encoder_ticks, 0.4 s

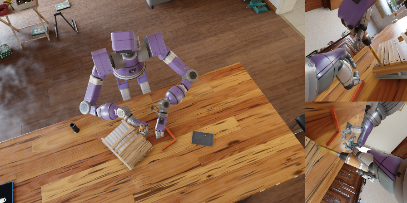R joints 60 41 -44 121 17 -47 -42, 582 -91 970, 92 -17 -36, 16 99 -4, 0, tips 66 96 79, 21 31 75, 5 28 62, -11 27 54. L joints 74 38 -73 109 5 -43 59, 556 7 866, 40 -23 -89, -77 44 -46, 3, tips 17 -34 107, 18 -60 107, 6 -43 74, -10 -40 66. Torso joints 418. Base. Camera 1222 -160 2397, -52 12 -84, 34 94 -7
2726,2509,1545,3422,2243,1517,1575,0,66,96,79,21,31,75,5,28,62,-11,27,54,2890,2482,1222,3291,2107,1557,2715,3,17,-34,107,18,-60,107,6,-43,74,-10,-40,66,418,0,0,2048

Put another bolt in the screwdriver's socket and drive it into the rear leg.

2743,2513,1548,3433,2262,1497,1575,0,64,95,80,21,31,69,6,30,59,-11,30,50,2889,2483,1222,3291,2107,1557,2715,3,17,-34,107,18,-60,107,6,-43,73,-10,-40,65,418,0,0,2048
